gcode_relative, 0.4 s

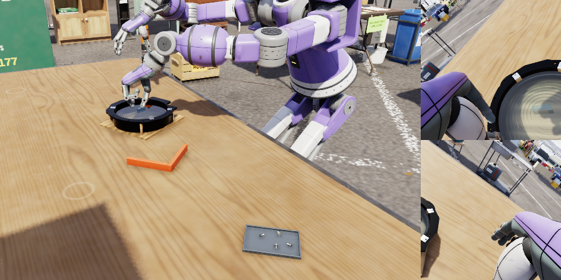R 591 -270 192, 5 0 -100, 100 -4 5, 96, tips 15 -12 123, 21 106 124, 4 106 125, -13 105 122. L 695 17 98, 0 0 -100, -85 53 0, 7, tips 15 -31 124, 15 -62 125, 7 -43 74, -10 -40 66. Base. Camera 1067 1069 531, -47 -76 -45, -86 51 2

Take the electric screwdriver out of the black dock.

T1 G91 G1 X-7.1 Y-4.3 Z-2.0 A-1.5 B0.4 C1.9 S96.0
T2 G91 G1 X0.0 Y0.0 Z0.0 A0.0 B0.0 C0.0 S7.1
